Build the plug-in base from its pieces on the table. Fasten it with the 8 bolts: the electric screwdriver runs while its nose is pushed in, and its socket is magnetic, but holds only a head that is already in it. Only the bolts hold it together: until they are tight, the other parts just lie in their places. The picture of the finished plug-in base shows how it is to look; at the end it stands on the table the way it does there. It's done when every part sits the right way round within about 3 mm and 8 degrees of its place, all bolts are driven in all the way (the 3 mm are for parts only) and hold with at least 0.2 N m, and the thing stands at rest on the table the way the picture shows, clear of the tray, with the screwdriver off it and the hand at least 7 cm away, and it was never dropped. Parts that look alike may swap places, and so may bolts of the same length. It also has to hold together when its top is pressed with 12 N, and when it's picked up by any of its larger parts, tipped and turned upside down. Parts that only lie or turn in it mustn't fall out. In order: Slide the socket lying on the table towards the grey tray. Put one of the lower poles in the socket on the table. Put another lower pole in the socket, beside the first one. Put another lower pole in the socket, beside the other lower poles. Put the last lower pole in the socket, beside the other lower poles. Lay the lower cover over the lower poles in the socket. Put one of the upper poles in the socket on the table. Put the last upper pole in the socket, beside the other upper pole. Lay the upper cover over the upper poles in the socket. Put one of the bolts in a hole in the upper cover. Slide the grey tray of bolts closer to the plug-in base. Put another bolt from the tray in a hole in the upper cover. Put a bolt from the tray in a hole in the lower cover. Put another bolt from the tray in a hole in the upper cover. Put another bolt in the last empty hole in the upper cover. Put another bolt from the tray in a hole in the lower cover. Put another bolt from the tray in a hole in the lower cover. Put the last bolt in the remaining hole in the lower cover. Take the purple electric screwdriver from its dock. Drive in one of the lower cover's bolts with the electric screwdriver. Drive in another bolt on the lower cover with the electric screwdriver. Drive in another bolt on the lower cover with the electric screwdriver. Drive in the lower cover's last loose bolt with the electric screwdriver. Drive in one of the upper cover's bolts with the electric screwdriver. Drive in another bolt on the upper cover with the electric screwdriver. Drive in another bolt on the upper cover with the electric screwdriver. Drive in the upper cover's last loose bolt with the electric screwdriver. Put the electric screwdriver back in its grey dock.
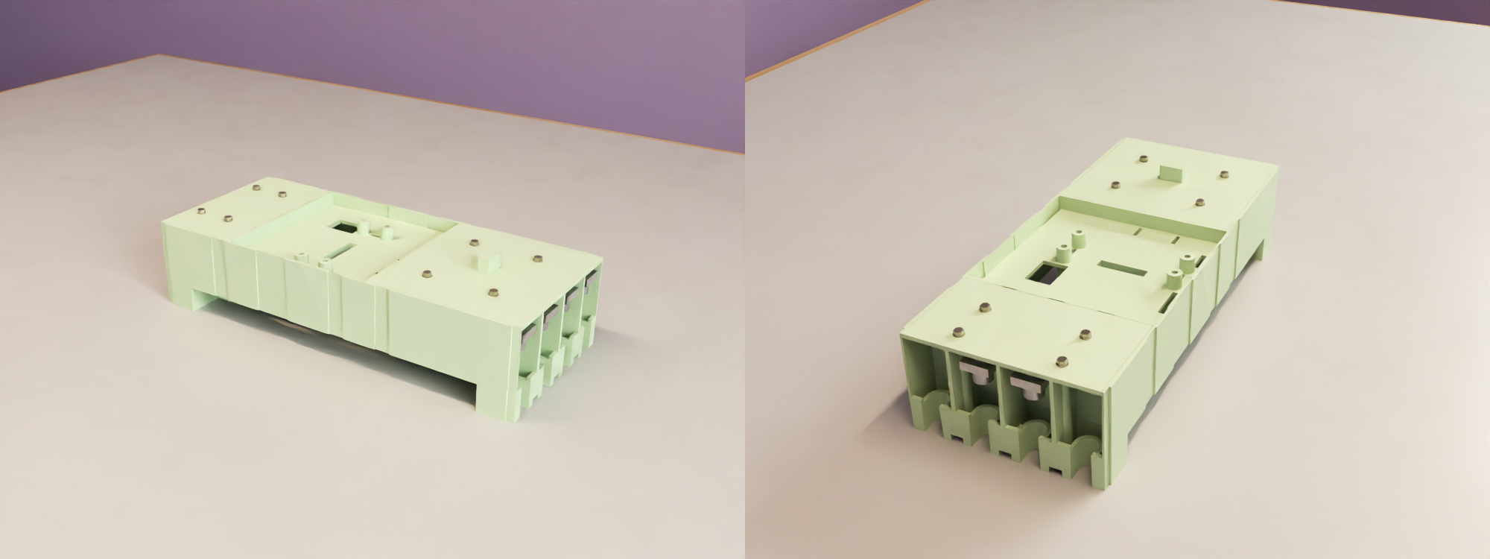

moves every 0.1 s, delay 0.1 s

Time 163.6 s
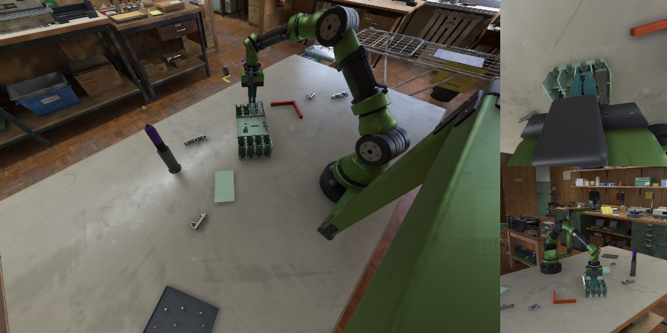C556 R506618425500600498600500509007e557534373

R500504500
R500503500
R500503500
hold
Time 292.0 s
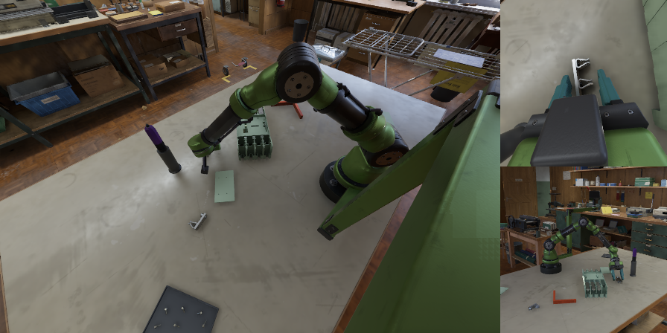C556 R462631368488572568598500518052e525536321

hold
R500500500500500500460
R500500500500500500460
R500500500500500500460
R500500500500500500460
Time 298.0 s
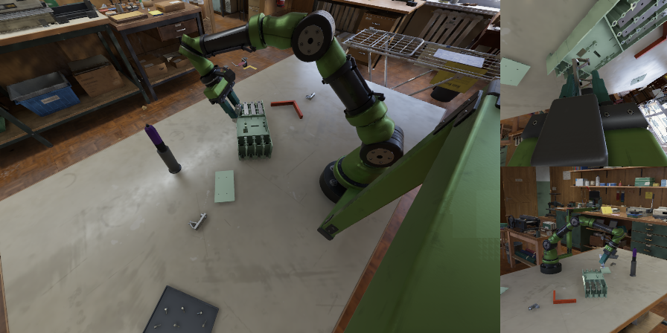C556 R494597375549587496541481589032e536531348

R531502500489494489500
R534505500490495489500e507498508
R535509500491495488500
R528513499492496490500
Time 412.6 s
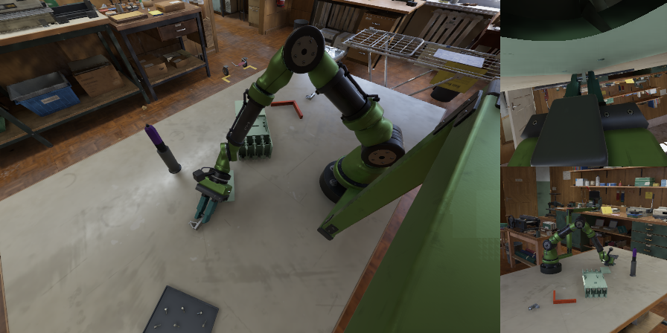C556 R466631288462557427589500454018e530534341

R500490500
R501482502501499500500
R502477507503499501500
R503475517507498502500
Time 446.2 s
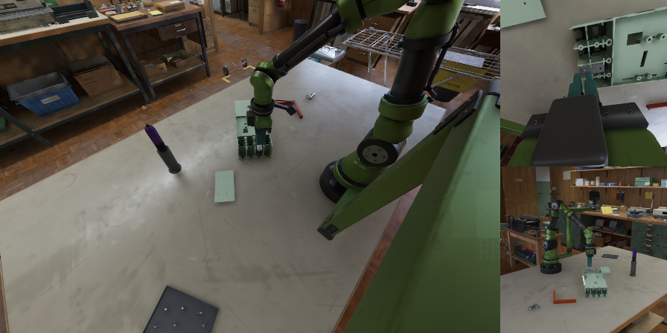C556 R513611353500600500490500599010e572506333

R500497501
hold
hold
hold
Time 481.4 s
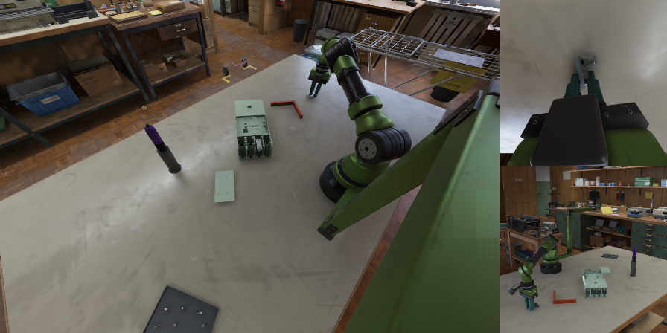C556 R592632462497600495418500557018e574556392

R491475494504496502500
R484475490507493504500
R479477488510492505500
R477478486511491506500
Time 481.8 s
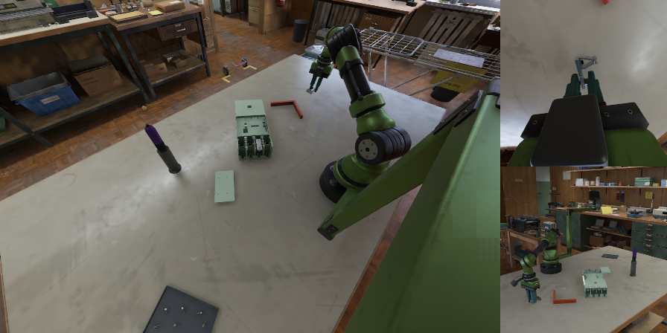C556 R588622460493600502415493553018e570546387

R477480484512490505500
R477481484512490505500
R476482485512490505500
R476482485513490505500
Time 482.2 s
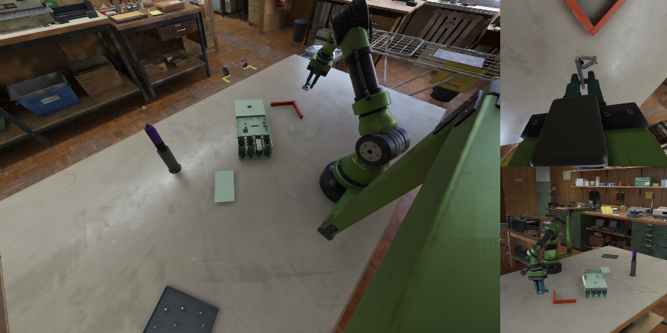C556 R578613453484597519410478537018e563530374

R476484485514490504500
R477485485514490504500
R477486484513490504500
R477487484513490504500
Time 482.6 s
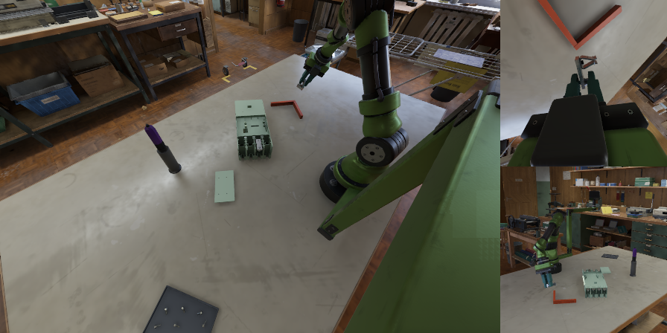C556 R567606446473590535408466517018e563519360

R476488484514490504500
R477489485514490503500
R478490485514490503500
R479490486515490503500
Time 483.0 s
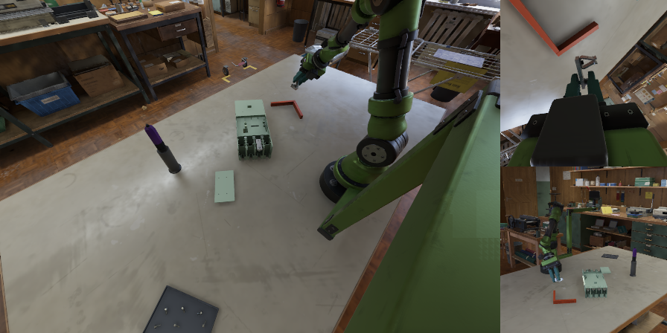C556 R557601440463579548409459496018e569511349

R479491486515491503500
R479493487515491502500
R478493488515491502500
R477493488515492502500
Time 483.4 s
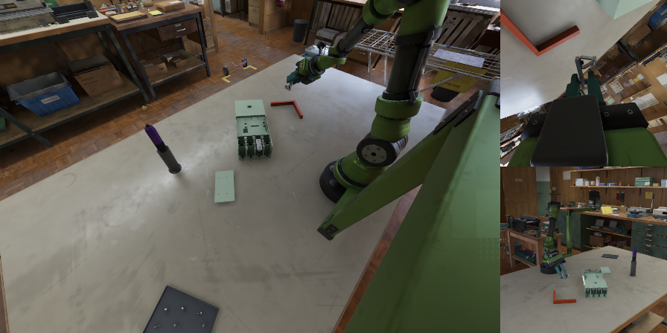C556 R548597433452565559413459474018e574507342

R478495489515492502500
R478497489515492502500
R477497489516493502500
R477497489516494502500
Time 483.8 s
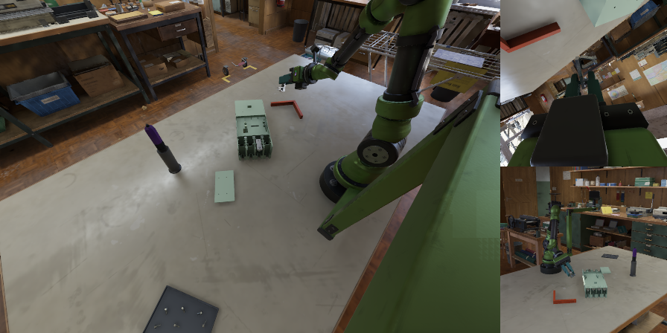C556 R538595428443549566418464455018e572507341

R477499490516494502500
R477501490516494502500
R478502490516495502500e474513511
R477503489516495503500
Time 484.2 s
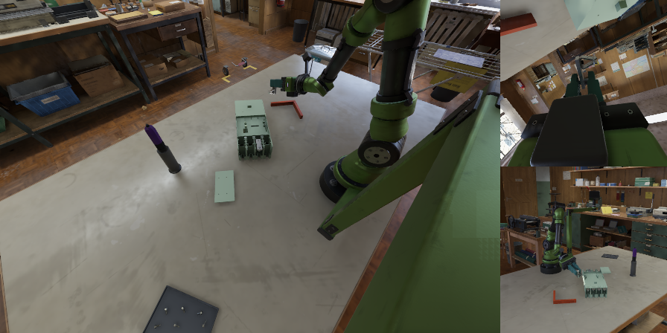C556 R528595424435531570424475441018e565510343

R477506489516495503500
R479509489515496502500
R483512491512497501500
R488514493509498501500
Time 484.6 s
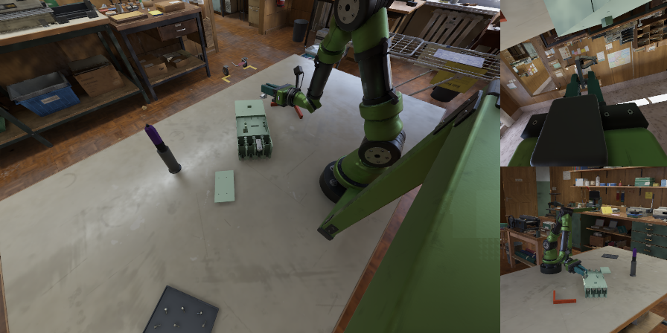C556 R518597419430512570429488431018e553518350

R493513496505499501500
R497509498
R499504500
hold
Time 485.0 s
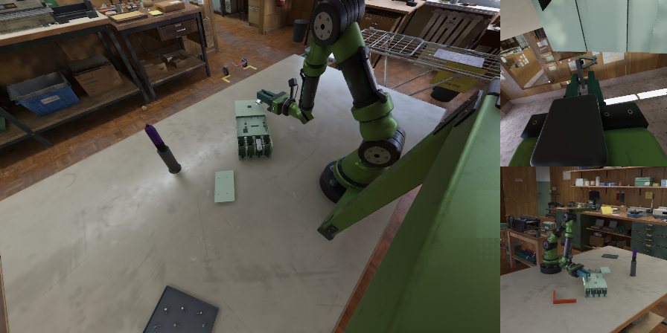C556 R515603417429505570430493429018e547525355

hold
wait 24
R500501500
R500504500500501499500
R500505500
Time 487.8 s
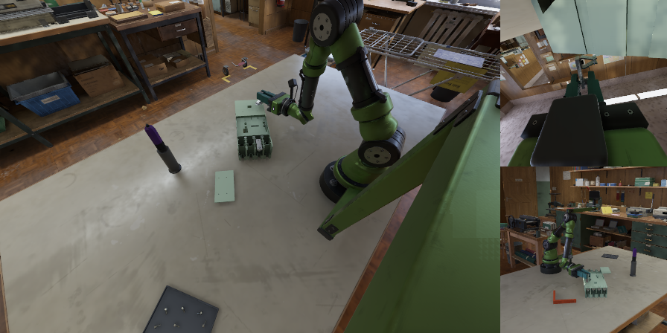C556 R515603417429506570430493429018e547526355

R500505500
R500504500
R500503500
R500502501
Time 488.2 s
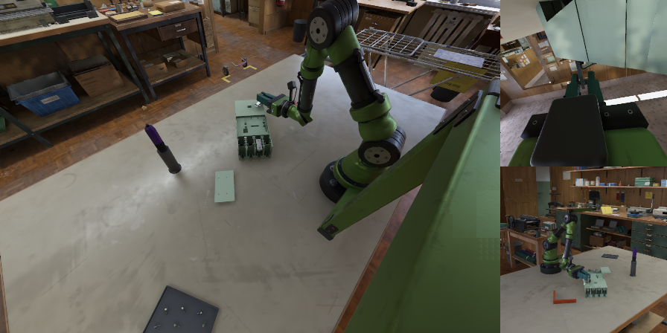C556 R515605417429506570429494430018e546527356

R500502501
hold
R500501500
R500501500
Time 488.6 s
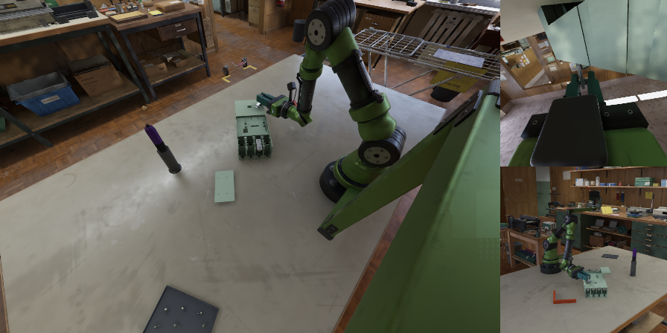C556 R515606417429506570429494430018e545528357

R500502500
hold
R500500500
hold
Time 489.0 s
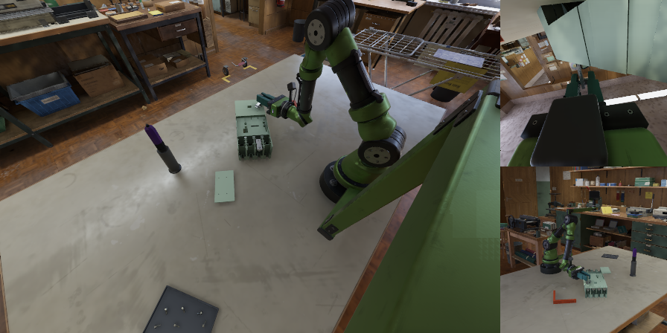C556 R515606417429506570429494430018e545528357

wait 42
R500500500500500500518
hold
hold
hold
hold
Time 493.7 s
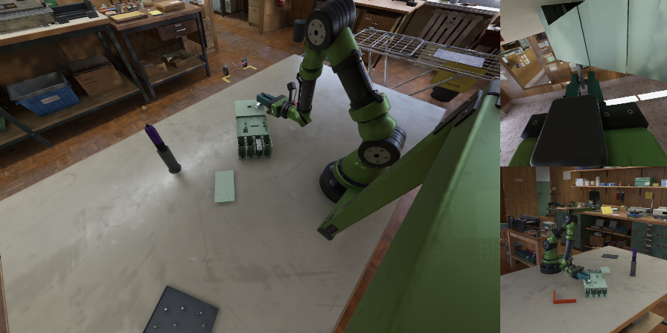C556 R515606417429506570429494430019e545528357

hold
hold
R502500498
R505500495
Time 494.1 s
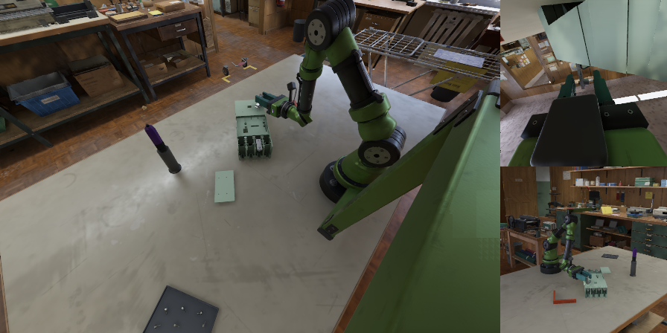C556 R515606417429506570429494430036e545528357

R510499491
R514498486500500500490
R514496486500498499500
R510492490501495499477
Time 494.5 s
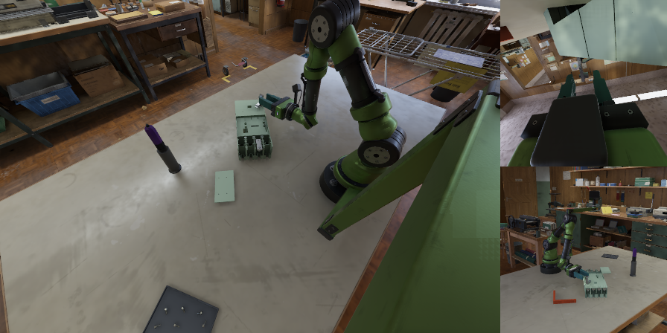C556 R519606412429507570429494429034e547527357

R505487495502492498500
R500484500502489498500
R497483503503486498500
R496483504505485499500
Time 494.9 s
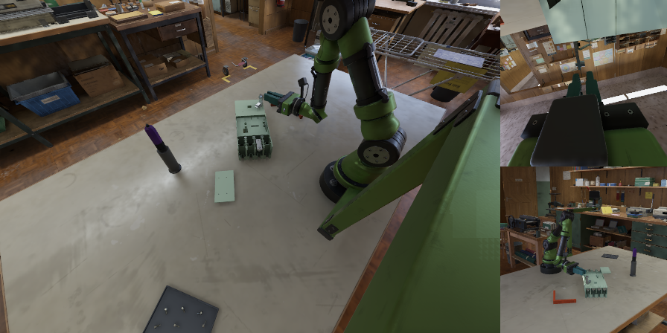C556 R521600410420507560440498420013e551523356

R497484503506485500500
R497484503507484501500
R497484504508484502500
R498484504508485503500
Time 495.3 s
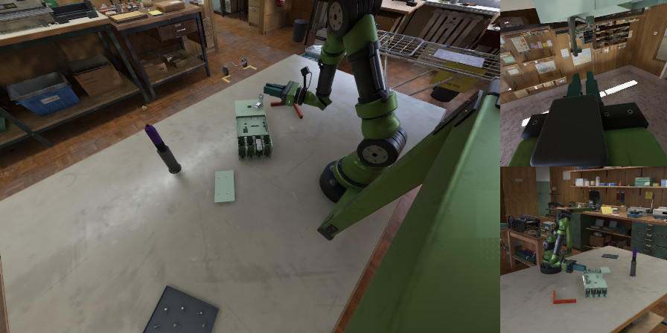C556 R519592412408502540460506408013e555522358

R498484504509486505500
R498485504510487506500
R498486504511488507500
R499486503511489507500
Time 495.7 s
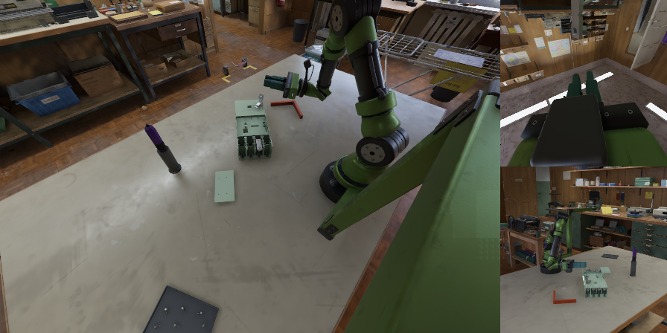C556 R519586414402491519479518404013e559524365

R500487504511490508500
R500489504511491509500
R501489504511493509500
R501489504512494509500
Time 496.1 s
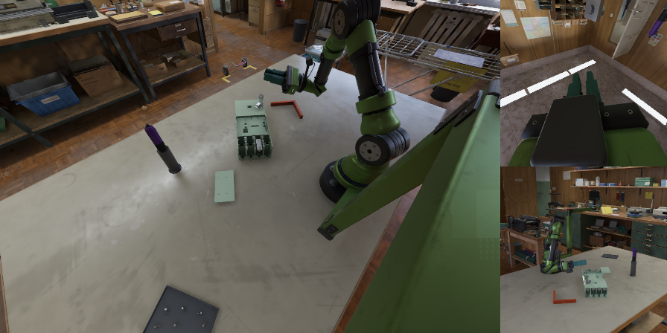C556 R518580415403477502490532406013e564528372

R501491505513494510500
R501493505513495510500e517513517
R502495505512496510500
R502495505513497509500e517513514
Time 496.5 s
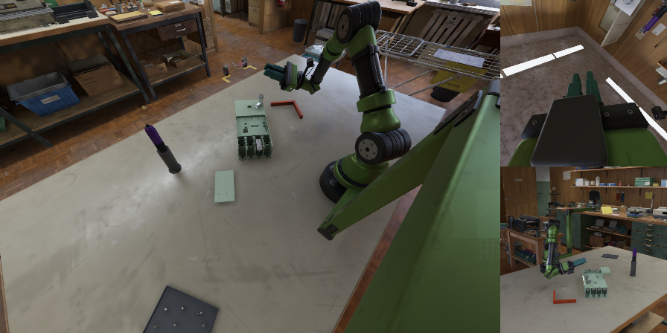C556 R519577417408464488492548413013e571533379

R502497505513498509500
R502499506514499508500e514515513
R501501506514500507500
R501502505514500506500e510515510
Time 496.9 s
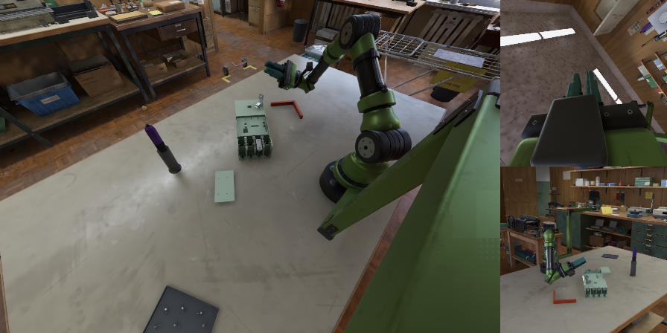C556 R520576420413455477487564424013e578540385

R502505504514499504500
R503508504514499503500e508515509
R503510504515499502500
R503512504515499501500e505515507
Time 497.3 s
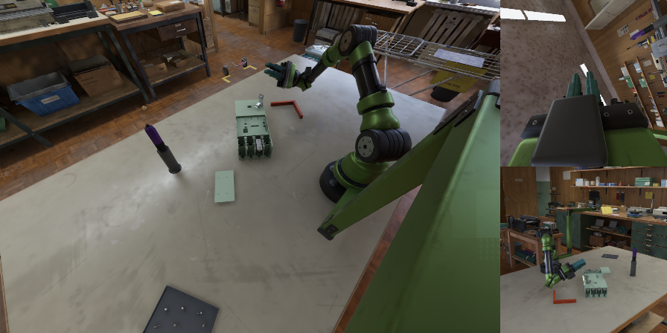C556 R521578422417456466483578440013e581546389

R502515503515498500500
R503517502515497499500
R503519501516496498500
R503521502516495498500e501518506
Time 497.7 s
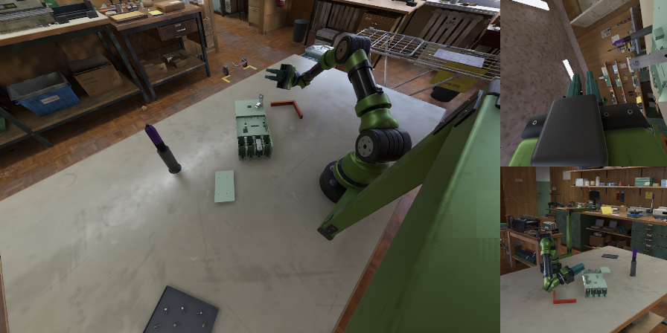C556 R522585423418466454486590459013e582553392

R503523502515494498500
R504525503515494497500
R503528502515492497500e500527506
R503530501514491498500
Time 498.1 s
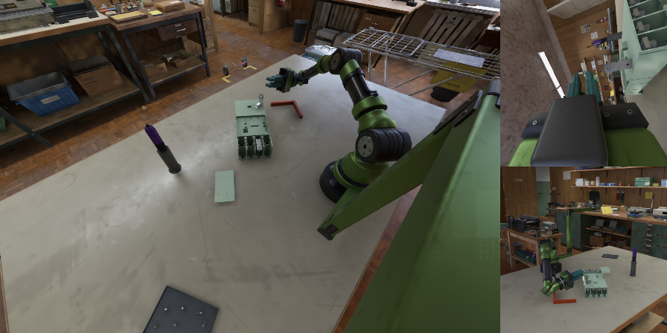C556 R524596424423482439492598481013e582562395

R501526499511493499500
R497519496507494499500
R494510494504496499500e496507500
R494503494
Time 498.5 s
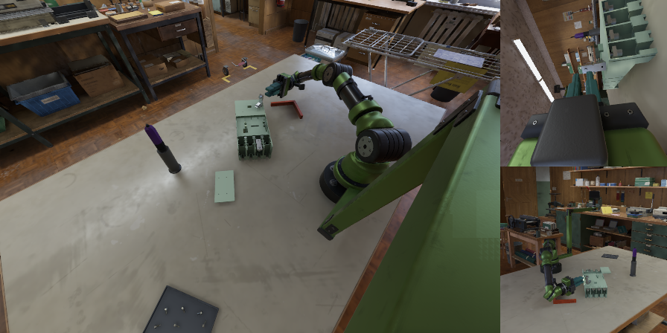C556 R523606423430492429495600494013e581574397

R496500496
R498500499
hold
hold
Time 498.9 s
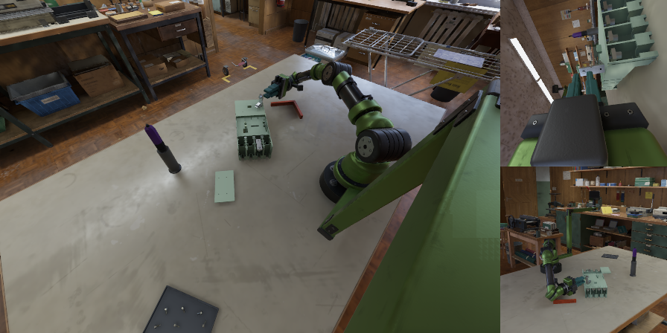C556 R522606422430493429495600495013e580573397

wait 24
R499500498
R497500496
R494499493501501500500
R493499491501501499500
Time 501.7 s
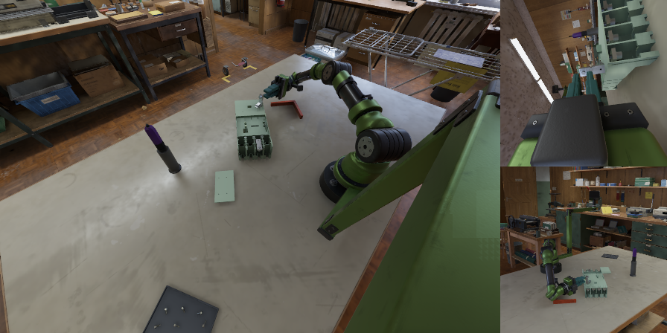C556 R521606421430493429495600495013e579572396

R493499492
R495500494501500499500
R496500495
R497500497
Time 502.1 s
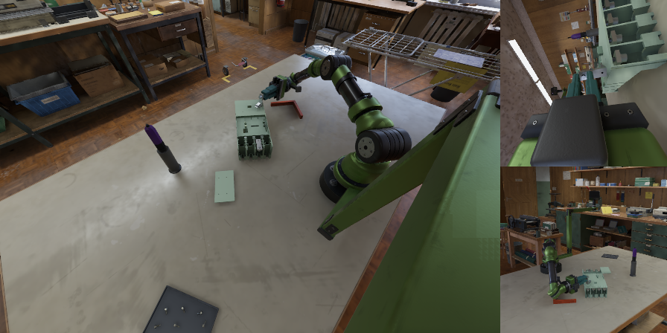C556 R518606417429495430496600496013e575566395

R497500498
hold
hold
R500500499500500500496
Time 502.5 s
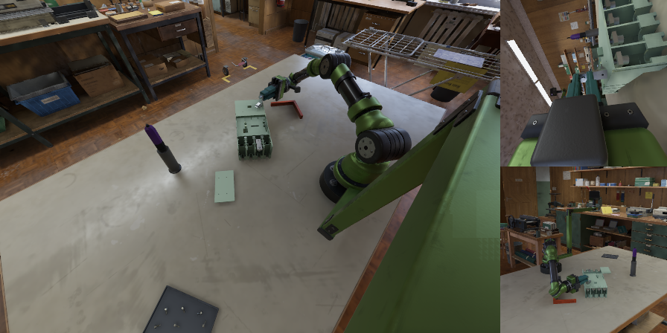C556 R517606416429495430497600496013e574565395

hold
R500500500
hold
hold
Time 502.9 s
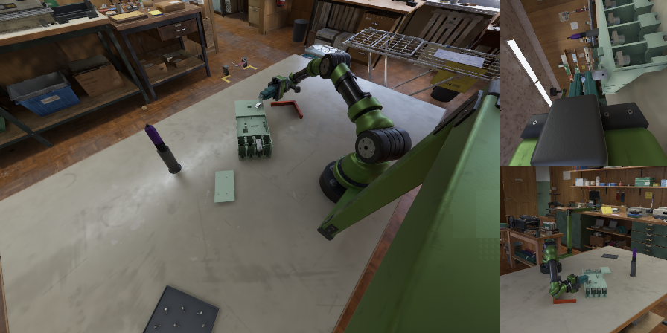C556 R517606416429495430497600496009e574565394

R500500500500500500492
hold
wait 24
R500499500
R499494500
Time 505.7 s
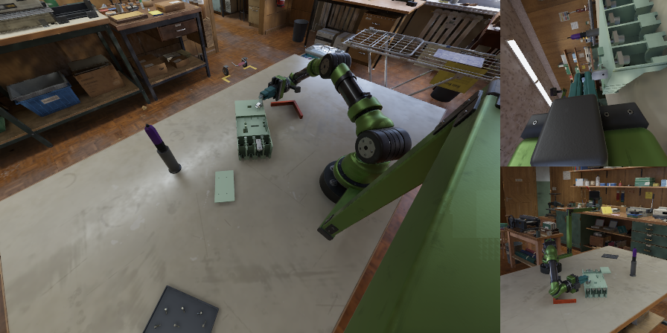C556 R517606416429495430496600496007e574565395

R497487500499501500500
R494480501496502499500
R490476504493503497500
R485478506489504496500
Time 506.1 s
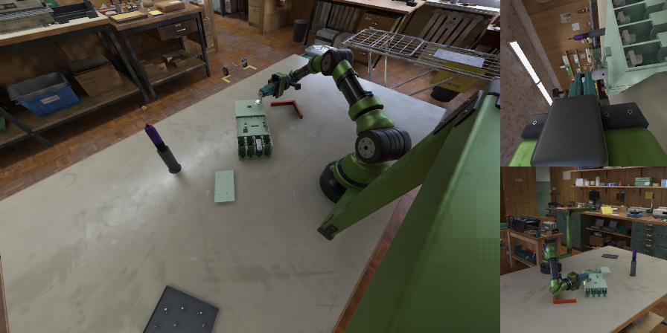C556 R516601416428494431497600494007e574561394

R481480507486506495500
R480483507485507495500
R481484507485506495500
R481485507485506495500
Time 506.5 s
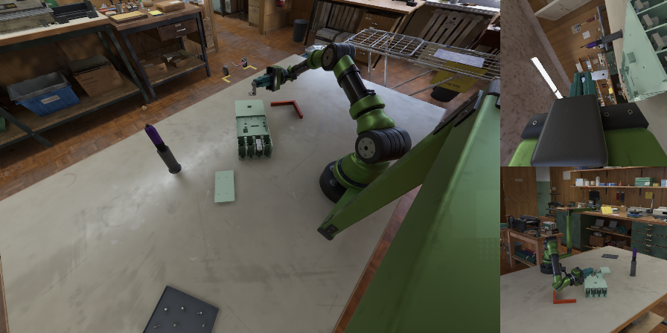C556 R508592419422487439503597475007e573557392

R481486506484506495500
R482487506484506495500
R482489507484505495500
R483489507484505496500
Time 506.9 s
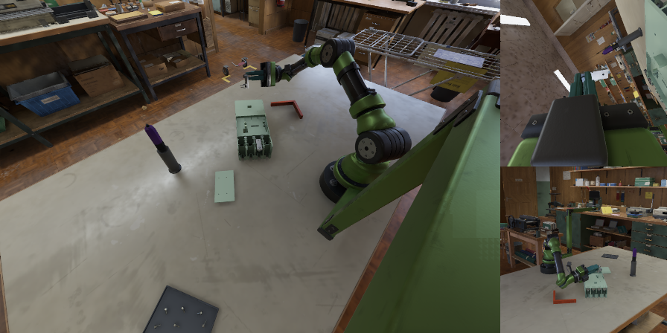C556 R500586422416480450507588452007e570553390

R484490507484505497500
R484491507484505497500
R484492507484504496500
R485492507483504496500
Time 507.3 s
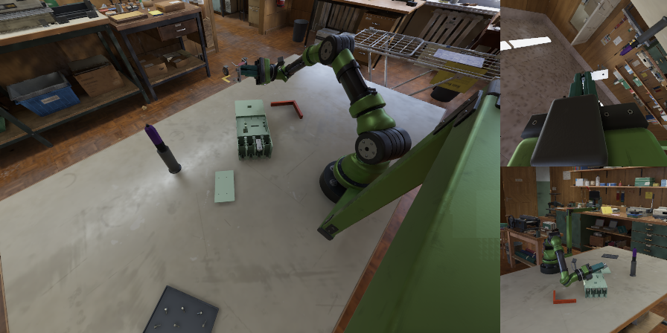C556 R493581425411474462508573432007e568551389

R485492507483505497500
R485492506483505498500
R486493506483504498500
R487495507484504497500
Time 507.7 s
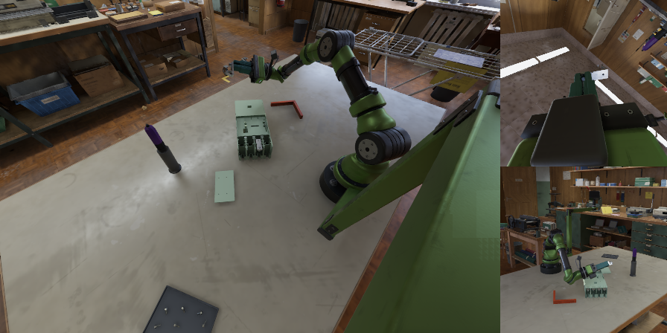C556 R486578428408470475506552415007e566548386

R486495507484504497500
R486495506483504498500
R487496506483504498500
R488497506483504498500
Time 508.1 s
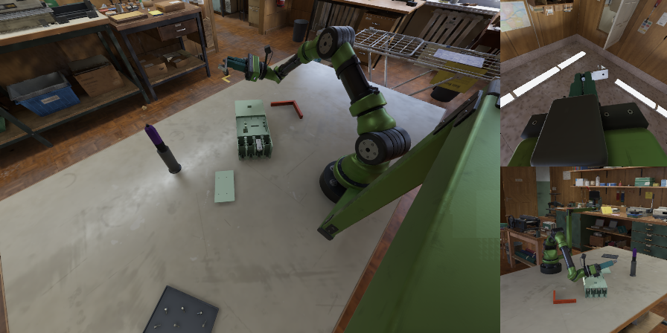C556 R480575431406469488502529404007e564545384

R488497505483504499500
R489497505483504499500
R490497505483504498500
R490498504483504498500
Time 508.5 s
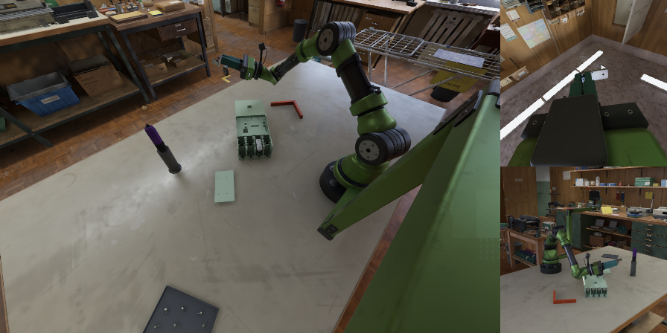C556 R475574433405470502497503400007e562542382

R490499504483504499500
R491500504483504499500
R491500503483504499500
R492500502483504499500
